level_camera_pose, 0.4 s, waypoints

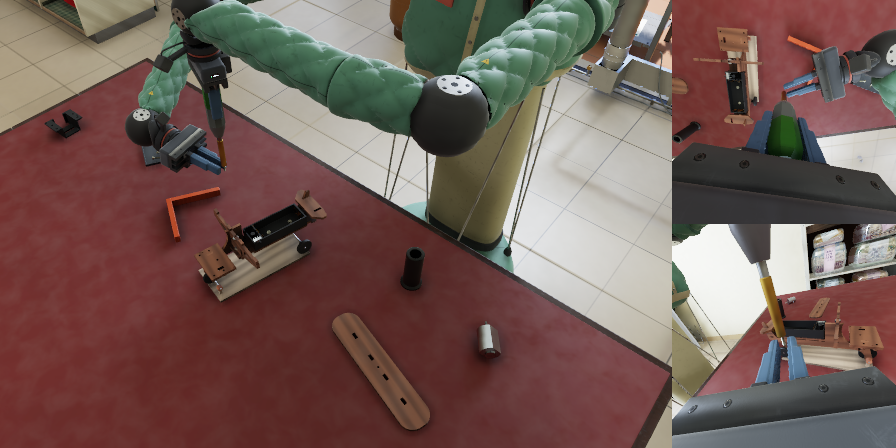R -263 897 982, 87 14 -48, -48 -2 -88, 12. L -247 730 976, -1 100 -2, -44 1 90, 33. Camera 1057, 0 74 67, 100 0 0
R434724495587514452452498412012 L438683494499600498456501590033

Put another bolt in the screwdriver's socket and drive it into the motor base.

R427723500 L438683486499600499472501596020
